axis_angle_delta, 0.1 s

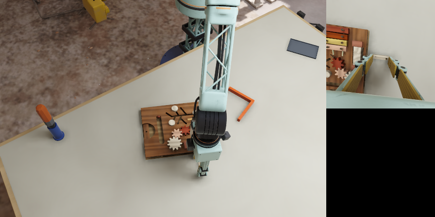R 792 -588 29, -1 1 -100, 90 -43 -1, 61. Base. Camera 1098 -937 1103, -47 29 -83, 54 84 -1

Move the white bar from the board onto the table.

gripper: 7.2
